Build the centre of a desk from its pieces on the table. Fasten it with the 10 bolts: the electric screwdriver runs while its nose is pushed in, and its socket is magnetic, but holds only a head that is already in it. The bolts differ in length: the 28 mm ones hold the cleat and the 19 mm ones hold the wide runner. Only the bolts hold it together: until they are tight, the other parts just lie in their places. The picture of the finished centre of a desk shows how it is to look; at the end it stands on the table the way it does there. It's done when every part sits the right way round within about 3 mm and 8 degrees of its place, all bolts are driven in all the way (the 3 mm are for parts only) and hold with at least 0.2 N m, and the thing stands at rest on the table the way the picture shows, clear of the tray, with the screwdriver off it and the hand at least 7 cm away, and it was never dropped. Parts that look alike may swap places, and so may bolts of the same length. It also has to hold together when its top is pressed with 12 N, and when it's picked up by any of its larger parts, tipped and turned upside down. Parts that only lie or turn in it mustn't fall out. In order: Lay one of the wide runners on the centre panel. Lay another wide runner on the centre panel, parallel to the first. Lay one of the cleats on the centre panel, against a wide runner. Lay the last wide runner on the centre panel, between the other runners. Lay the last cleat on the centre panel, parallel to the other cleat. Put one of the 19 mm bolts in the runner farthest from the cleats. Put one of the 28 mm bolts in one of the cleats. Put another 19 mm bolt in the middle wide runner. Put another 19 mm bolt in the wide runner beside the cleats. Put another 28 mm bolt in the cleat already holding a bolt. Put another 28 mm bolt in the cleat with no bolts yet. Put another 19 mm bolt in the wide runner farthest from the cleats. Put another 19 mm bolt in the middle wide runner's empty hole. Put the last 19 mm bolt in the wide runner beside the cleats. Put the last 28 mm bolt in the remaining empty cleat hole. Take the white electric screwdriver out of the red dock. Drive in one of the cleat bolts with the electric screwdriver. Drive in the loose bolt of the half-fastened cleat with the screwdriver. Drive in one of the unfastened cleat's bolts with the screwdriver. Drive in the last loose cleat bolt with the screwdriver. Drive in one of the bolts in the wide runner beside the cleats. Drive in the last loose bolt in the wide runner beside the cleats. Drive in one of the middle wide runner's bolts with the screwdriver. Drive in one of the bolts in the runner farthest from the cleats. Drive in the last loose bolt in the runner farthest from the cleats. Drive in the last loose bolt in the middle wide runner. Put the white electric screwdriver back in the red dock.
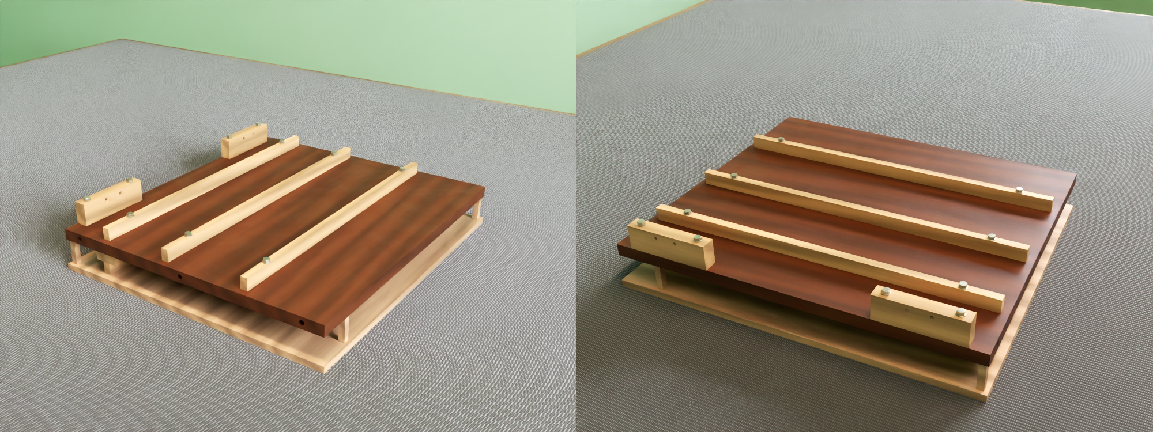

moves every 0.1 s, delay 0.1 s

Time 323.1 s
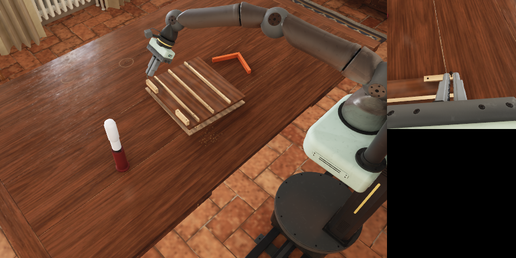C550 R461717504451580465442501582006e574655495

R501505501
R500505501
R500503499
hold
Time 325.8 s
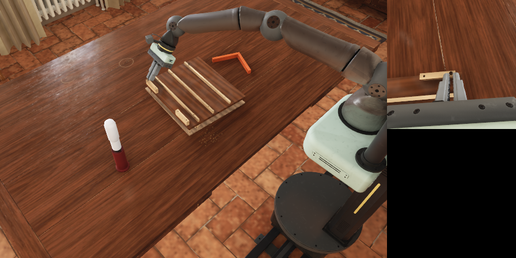C550 R461723504451580465442500582006e574658496

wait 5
R500500499
R499500499
hold
hold
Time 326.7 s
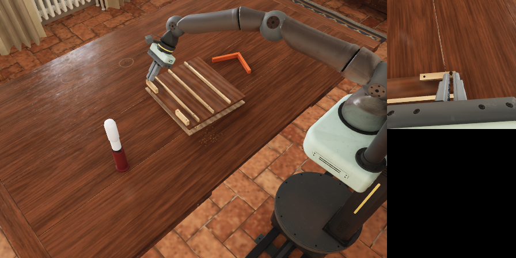C550 R461723503451580465442501582006e573658496

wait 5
R500500500500500500514
R500500500500500500505
hold
hold
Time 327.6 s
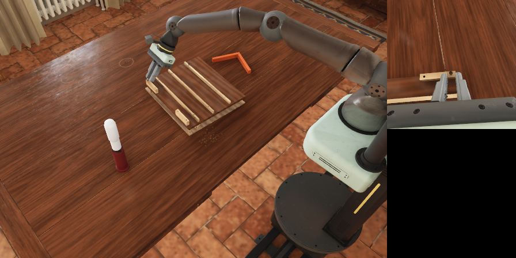C550 R461723503451580465442501582011e573658495

hold
R501497501
R502494502
R502489502
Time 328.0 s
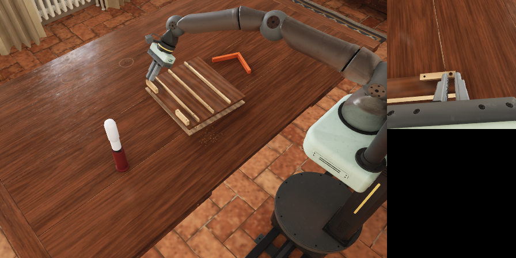C550 R461722504451580465442500582011e574657496

R502485502
R503480502
R503476503
R503479502
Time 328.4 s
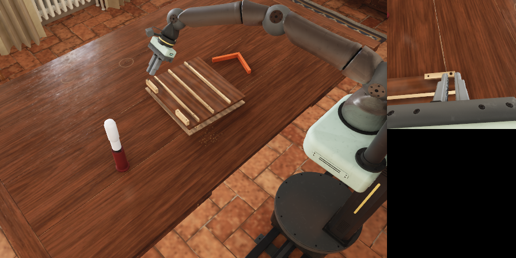C550 R462714505451580465442500582011e575653496

R503485500
R502493500
hold
hold
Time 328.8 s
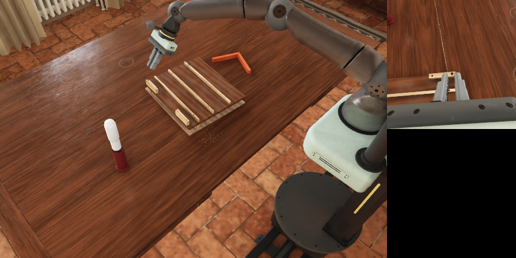C550 R463709505451580465442500582011e577648497

hold
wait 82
R504499501501500499500
R511498503502500498500
R522497507503500497505e517481512
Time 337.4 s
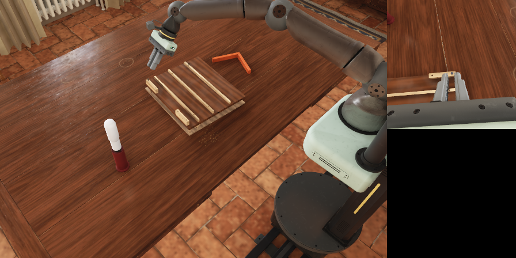C550 R464709505452580465442500582011e577648497

R533495512505499495500
R541494515506499493500
R545494517506500491500
R547497518507500490500
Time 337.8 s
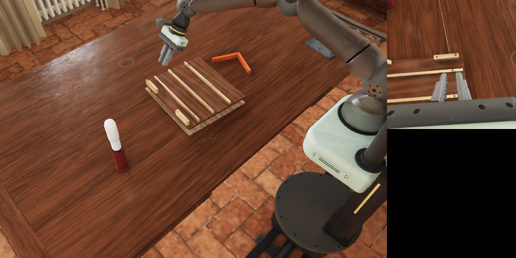C550 R480707511459587472442499581016e590632503

R549501518507499491500
R550503518507499491503
R551504520507500490500e524474502
R551504519507500490496
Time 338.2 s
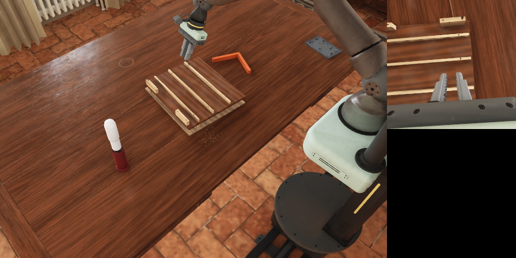C550 R499707518470593481441498581019e598622503

R552505518507499490500
R551506516508499490500
R551504518508499491500
R552503519507500491500
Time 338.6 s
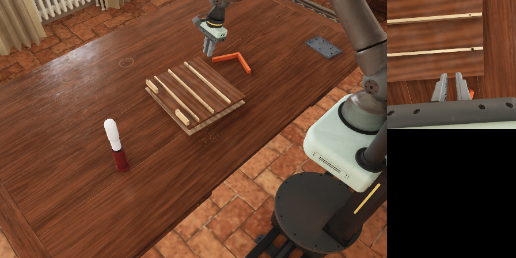C550 R525709526486599493440497580015e610609501

R552504519507500490500
R551505518507499490500
R550505517507499491500
R550505517507500491505
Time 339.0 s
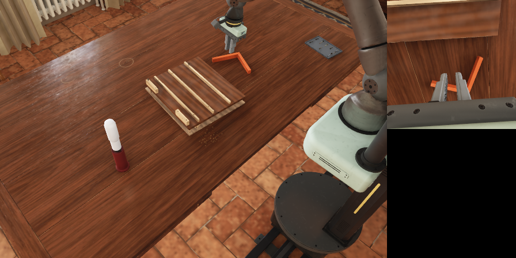C550 R549711534500600504439497580015e617602498

R551504517507500490500
R551502517507500490496e512489494
R553500518507500490500
R554500519507499491500
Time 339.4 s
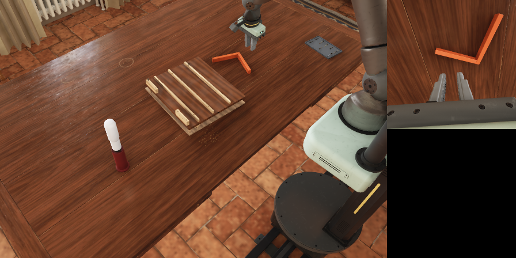C550 R569713540513598513439497579016e621598495

R551500519507499491500
R551502518507500490500
R551504517507500490500
R551504517507500491505
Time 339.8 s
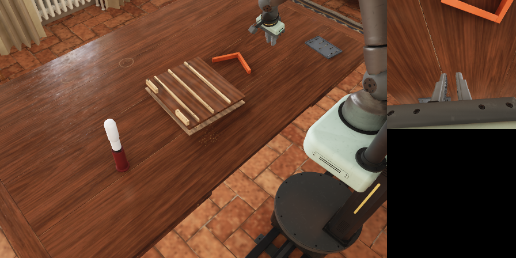C550 R595713550528593524438498579017e625594492

R549502518507500491500
R548501518508500490500
R548501518508499490497
R549502517507499491500e504503504
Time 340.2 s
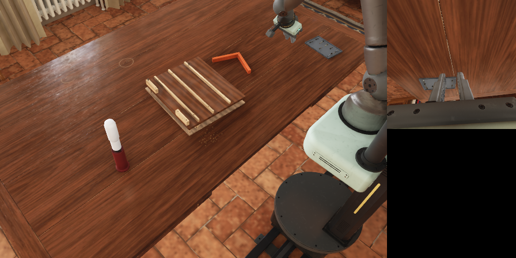C550 R615714556539586533438498578022e626593492

R549505515507500491500
R549510515507500491500
R547516515506500491500
R542521515506500492500
